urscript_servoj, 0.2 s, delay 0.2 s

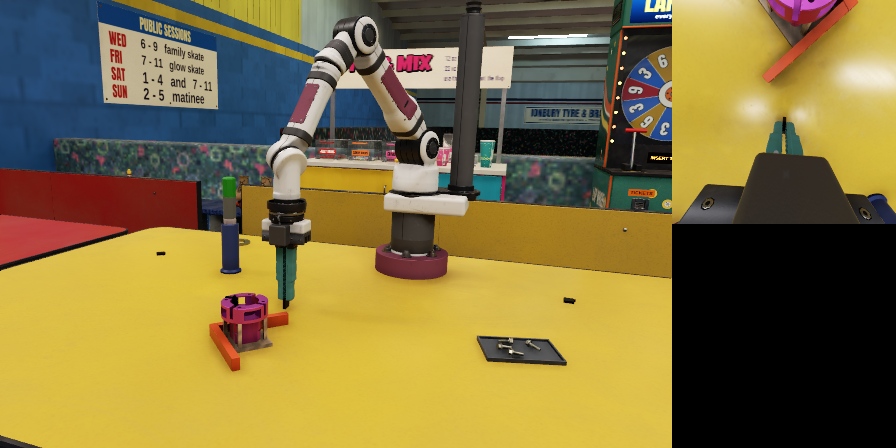R joints 26 40 110 -9 35 -36, 344 -169 30, 0 0 -100, 1 -100 0, 4. Camera 1145 196 340, -93 -31 -20, -32 95 2
servoj([0.4561, 0.6993, 1.9160, -0.1565, 0.6119, -0.6268])
rq_move(241)

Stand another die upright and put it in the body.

servoj([0.4450, 0.6436, 1.7884, -0.2109, 0.8322, -0.6899])
rq_move(249)
